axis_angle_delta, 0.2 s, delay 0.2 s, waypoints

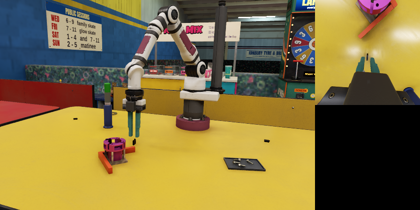R 345 -169 45, 1 0 -100, 0 -100 0, 17. Camera 1145 196 340, -93 -31 -20, -32 95 2

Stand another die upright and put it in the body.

position: 0.0 0.0 -0.3; rotation: 0.15 0.72 -0.68 0.2
